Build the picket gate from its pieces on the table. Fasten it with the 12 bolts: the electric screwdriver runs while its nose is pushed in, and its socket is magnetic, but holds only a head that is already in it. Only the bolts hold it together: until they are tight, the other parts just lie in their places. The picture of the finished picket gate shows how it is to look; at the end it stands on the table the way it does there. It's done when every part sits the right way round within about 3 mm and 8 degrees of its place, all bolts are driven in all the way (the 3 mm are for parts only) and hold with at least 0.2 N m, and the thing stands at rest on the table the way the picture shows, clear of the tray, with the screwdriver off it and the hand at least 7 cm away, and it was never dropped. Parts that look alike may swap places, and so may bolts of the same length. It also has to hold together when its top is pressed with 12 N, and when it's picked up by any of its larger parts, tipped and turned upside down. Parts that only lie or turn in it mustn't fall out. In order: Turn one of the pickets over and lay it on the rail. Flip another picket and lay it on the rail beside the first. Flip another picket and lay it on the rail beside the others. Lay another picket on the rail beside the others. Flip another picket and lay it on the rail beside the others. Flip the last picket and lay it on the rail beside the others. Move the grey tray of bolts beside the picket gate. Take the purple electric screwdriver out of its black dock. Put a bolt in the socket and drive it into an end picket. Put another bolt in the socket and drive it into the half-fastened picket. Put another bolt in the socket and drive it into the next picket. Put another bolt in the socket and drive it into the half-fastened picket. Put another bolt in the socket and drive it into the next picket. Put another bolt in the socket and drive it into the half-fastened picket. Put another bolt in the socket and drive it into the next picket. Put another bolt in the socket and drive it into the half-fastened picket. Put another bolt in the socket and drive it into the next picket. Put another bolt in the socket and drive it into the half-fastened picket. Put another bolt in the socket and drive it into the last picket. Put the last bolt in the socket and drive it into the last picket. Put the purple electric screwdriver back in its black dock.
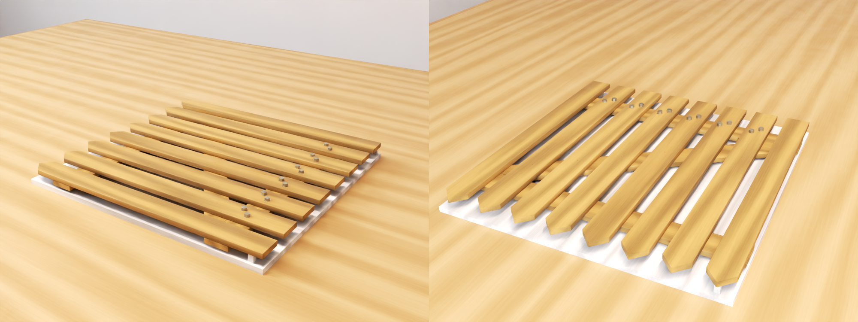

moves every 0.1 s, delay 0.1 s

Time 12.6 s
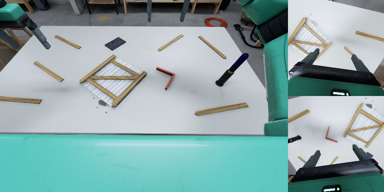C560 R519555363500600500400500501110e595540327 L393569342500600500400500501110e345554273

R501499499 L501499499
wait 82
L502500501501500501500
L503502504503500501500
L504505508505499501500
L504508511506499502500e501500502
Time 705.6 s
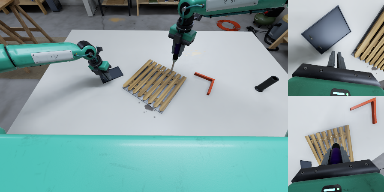C560 R542602374501600500576499435029e606514314 L442641364521598502596480478008e365557304

L475504501495474514500
L480502500497479512500
L487502500499486508500
L494500499500493504500
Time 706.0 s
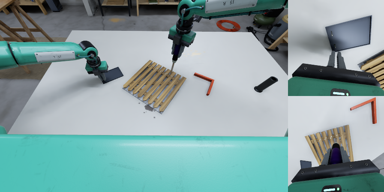C560 R542603374501600500576500435029e606515314 L433644365502600500599498513008e368554306

L498499499500497502500
hold
hold
L500499499
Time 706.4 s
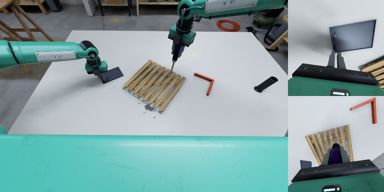C560 R542603374501600500576500435029e606515314 L432645365500600500598500517008e368554306

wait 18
L500499499500500500503
R501501499 L501502500500497500503
R501506499 L501506502500493500500
R501510500 L501510503500492500496
R501512500e501514506 L500511503500492500500
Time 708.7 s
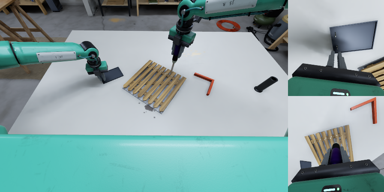C560 R542605374501600500576500435029e606516314 L432646365500600500598500522011e369554307

R501510500 L500509502500495500500
R501506499e503514504 L501506500
R500503499 L501503500
L500500501
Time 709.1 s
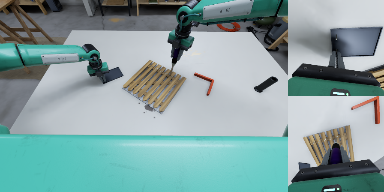C560 R543609374501600500576499435029e607520315 L432650366500600500596500529004e370557308

R499501499 L499499504
L499500505
L499499506
L498499507
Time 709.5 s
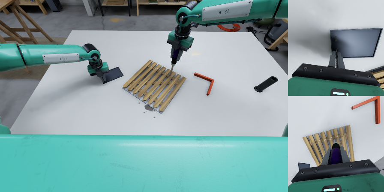C560 R542610374501600500576499435029e607521316 L432650368500600500596500529005e371557309

L498499506
L498499506
L499499507
L499499507
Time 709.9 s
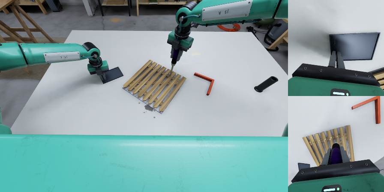C560 R542610374501600500576499435029e607521316 L431650371500600500596500529004e372557310

L499499505
L499499503500499500507
L500499501
L500499500
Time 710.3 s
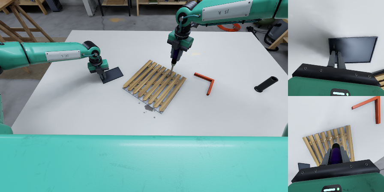C560 R542610374501600500576499435029e607521316 L430650374500600500596500529011e373558310

L500499499501495500500
L501499497501489500500
L502500497500487500500
L502501497500490500500
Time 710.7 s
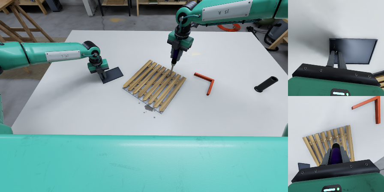C560 R542610374501600500576499435029e607521316 L430651374500600500593500537011e373558310

L501502498500495500500
L500502499500498500500
L500501499
hold
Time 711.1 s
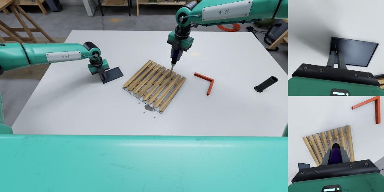C560 R542610374501600500576499435029e607521316 L431651373500600500589500546012e373558310

hold
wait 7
L500501499500500500496
R500499499 L500500499
R500500499 L501500499500501500495
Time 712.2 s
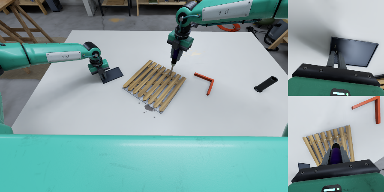C560 R542610374501600500576499435029e607521316 L431651373500600500589500546005e373558310

R501501499
R501502499 L500500499500500500500
R500502499
R500501499 L500498499
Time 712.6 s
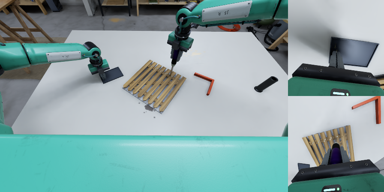C560 R542611374501600500576499435029e607521316 L431651373500600500589500545002e373558310

L500494499
L501489500
L501484500e501491501
L501483500
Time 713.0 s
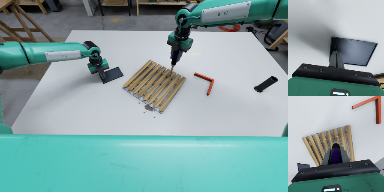C560 R542611374501600500576499435029e607522316 L431650373500600500589500546002e373558310

L500488500
hold
hold
hold
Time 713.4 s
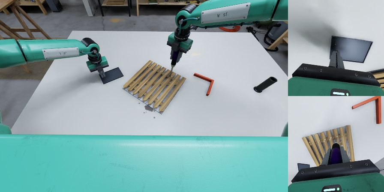C560 R542612374501600500576499435029e607522317 L431646374500600500589500546002e372556310

hold
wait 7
L503499498500502500500
L506499497500506500500
L512499496500513500500
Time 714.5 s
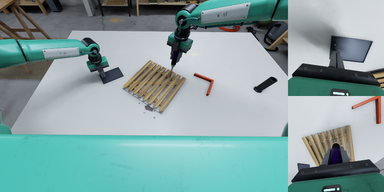C560 R542612374501600500576499435029e607522317 L432646373500600500590500544002e372556310

L519498494500521500500
L525498492500528500500
L529498492500532500500
L531498492500534500500
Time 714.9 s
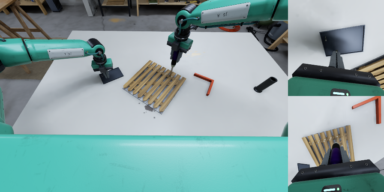C560 R542612374501600500576499435029e607522317 L440646371500600500599500512002e375556312

L532498491500535500500e518499513
L533498490501535499500
L534497491500534498500
L536497491500534496500
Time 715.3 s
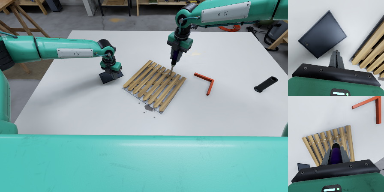C560 R542611374501600500576499435029e607522316 L453645368500600500592500462002e381555317

R500500499 L540498489500533494500
L544498487501533491500
L548497487501532489500e517508509
L549497487502532488500
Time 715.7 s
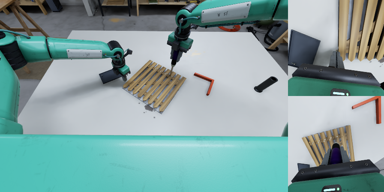C560 R542612374501600500576499435029e607522316 L471644363510600499563493423002e388557321

L549498487504532487500
L549498486505530486500
L550495487505527484500
L552494486505524481500
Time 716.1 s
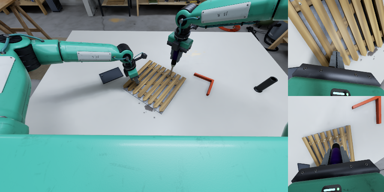C560 R542612374501600500576499435029e607522316 L492644358527596496522490403002e395562324

L554495486504520478500
L555497486504515476500e512532500
L554499486504512475500
L545500487503509478500
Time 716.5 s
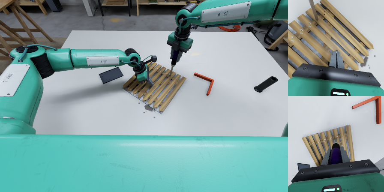C560 R542611374501600500576499435029e607521316 L514641353554584491492494401002e400572325

L533501490502506483500
L521503494502504489500
L510504498
L502503499500500498500
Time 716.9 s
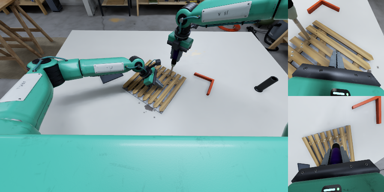C560 R542611374501600500576499435029e607522316 L527642349569571488482500402002e404585323

hold
L499500499500500500500
hold
hold
hold
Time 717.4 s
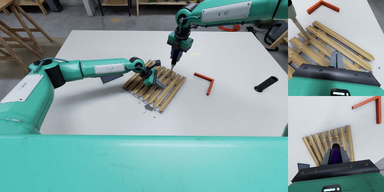C560 R542611374501600500576499435029e607522316 L527643349570571488482500402002e404586323

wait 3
R500501499
L500501499
R500503499 L500503499
R501504500 L500504499
R501505500 L500505500
R500506500 L500504500
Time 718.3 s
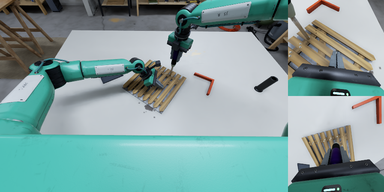C560 R542612374501600500576500435029e607522317 L527644349570571488482500402002e404587323

R500506499 L500503499
L499503499
R501506500
R501506500
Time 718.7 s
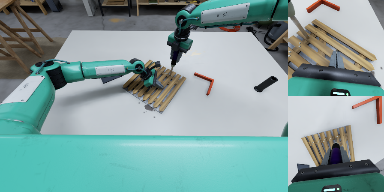C560 R542612375501600500576499435029e607522317 L527645350570570488482501402002e404588323

hold
hold
hold
hold
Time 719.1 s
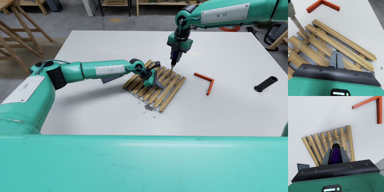C559 R542612375501600500576499435029e607523317 L527645350570570488482501402002e404588323

hold
R500506499
hold
hold
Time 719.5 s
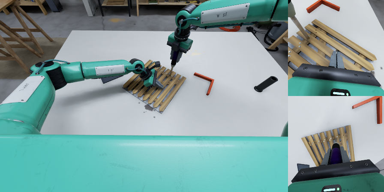C559 R542612375501600500576499435029e607523317 L527645350570570488482501402002e404588323

hold
hold
hold
R501506500
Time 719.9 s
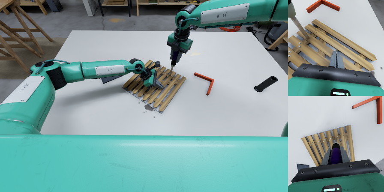C559 R542612375501600500576499435029e607523317 L527645350570570488482501402002e404588323

hold
hold
R500506499
hold
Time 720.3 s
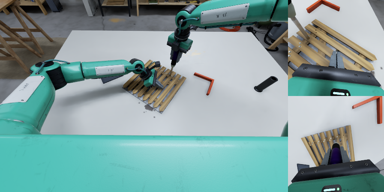C559 R542613375501600500576499435029e607523317 L527645350570570488482501402002e404588323

hold
hold
hold
R501506499
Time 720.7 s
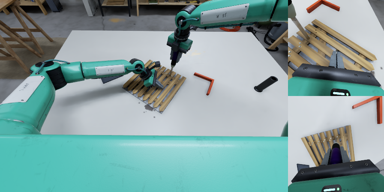C559 R542613375501600500576499435029e606523317 L527645350570570488482501402002e404588323

hold
hold
R500506500
hold
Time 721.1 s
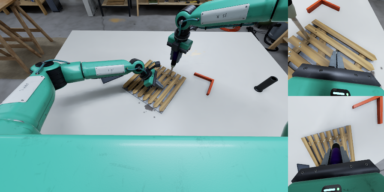C559 R542613375500600500576500435029e607523317 L527645350570570488482501402002e404588323

hold
R501506499
hold
hold
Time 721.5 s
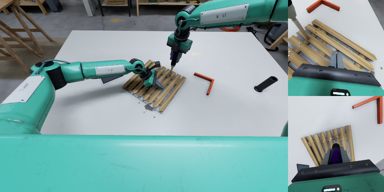C559 R542613375501600500576499435029e606523318 L527645350570570488482501402002e404588323

R500507499
hold
hold
hold
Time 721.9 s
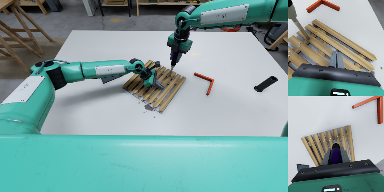C559 R542613375501600500576500435029e606523318 L527645350570570488482501402002e404588323

R500506500
hold
hold
hold
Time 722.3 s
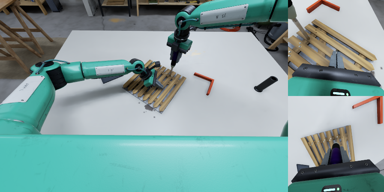C559 R542613375501600500576499435029e606523318 L527645350570570488482501402002e404588323

hold
hold
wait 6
R500505499
R500504499501498500500
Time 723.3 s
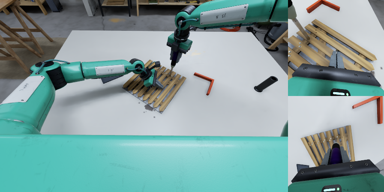C559 R542613375501600500576499435029e606523318 L527645350570570488482501402002e404588323

R500501499500496500500
R500499499500495501500
R500497499
R500495499500498500500
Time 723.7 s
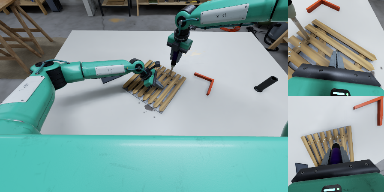C560 R542613375501600500579499439029e607523317 L527645350570570488482500402002e404588323

R499493499
R499489500
R500485499
R500487499
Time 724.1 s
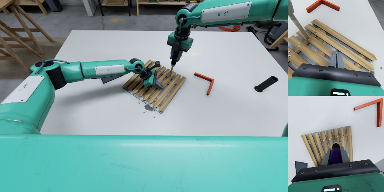C560 R542610374501600500580499440029e607522316 L527645349570570487482500402002e404588322

R500492499
hold
hold
hold
hold
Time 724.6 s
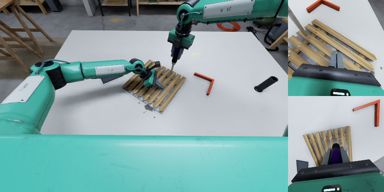C560 R542607374501600500580499440029e607521316 L527645350570570488482500402002e404588323

hold
hold
hold
hold
hold
hold
R499498499
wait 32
R499498499500499500500
R497496498500496500500 L499501499
R493492496500491500500 L498498500500499500500
R486486493500483500500 L495492502500498496500
R479481490500476500500 L491485505501496491500
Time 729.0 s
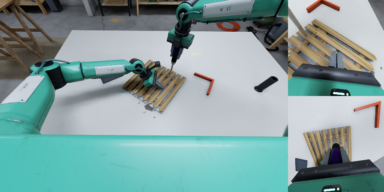C560 R541606374501600500584499446029e607520315 L527645349570570488483500402002e404587322

R474476488501470500500 L487479509501493485500
R473473487501467500500 L484476511500491480500
R472471487500465500500e487492504 L482475514499490476500
R472472486499464500500 L480475516499489474500
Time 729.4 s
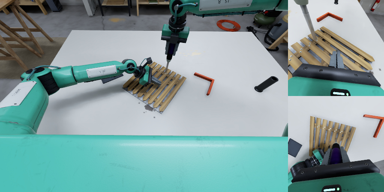C560 R531597369500600501599500484029e604518316 L522637353583556495492503400002e394593316

R472473485500464500500 L481477515499491476500
R473474485500465500500 L483480511499493479500
R476477487500468500500 L489485508499495485500
R479483490500473501500e487497504 L493491505499497490500
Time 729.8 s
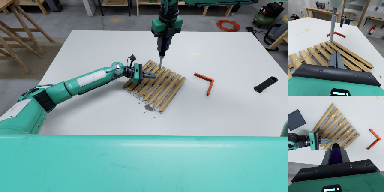C560 R520587364501600501594499535029e599515317 L515629359597525506505502400002e387609301

R484493492500480501500 L497495502
R490501495500487500500
R496505497500494500500
R499505499500498500500
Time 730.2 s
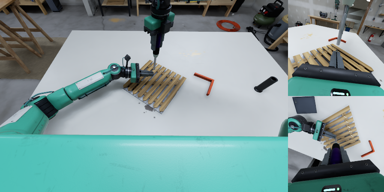C560 R513583361500600500578500562029e595514319 L513626361598517508508500400002e387613297

R500503499
hold
hold
hold
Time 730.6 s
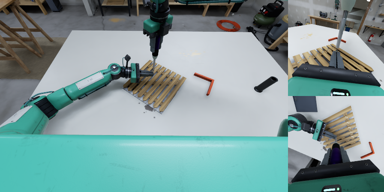C560 R512585361500600500577500564029e595515319 L513626361598517508508500400002e387613297

L501498499
hold
L500499499
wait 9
R501500499
R501502499
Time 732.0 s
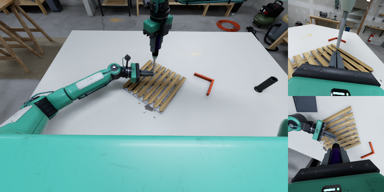C560 R512585361500600500577500564029e595515319 L513626361598517508508500400002e387613297

R500503499
R500504498
R500503498
R501502498
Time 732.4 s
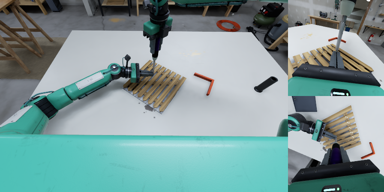C560 R512588361500600500577500564029e595516320 L513626361598517508508500400002e387613297

hold
R500499499
L501498499500500499500
hold
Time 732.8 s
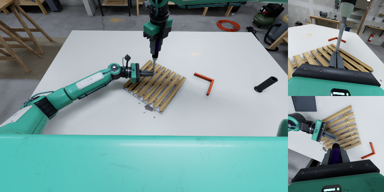C560 R512588361500600500577500564029e595517320 L513626361598517508508500400002e387613297

hold
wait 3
R500499499500502501500
R500499499500505501500
R499499499500513501500
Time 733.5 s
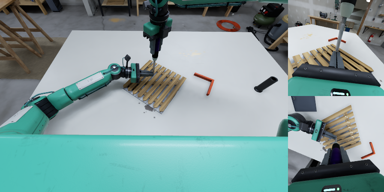C560 R512588361500600500578500563029e595517320 L513626361598516508508500400002e387614297

R499499498500525500500
R499499498501534500500
R500500498501538501500e495491497
R500500499500540501500
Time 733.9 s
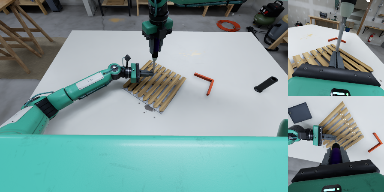C560 R512588361501600501594499535029e593514319 L513626361598516508508500400002e387614297

R500499499500540501500
R499499499500540501500
R499500499500540500500
R499500499500537500500
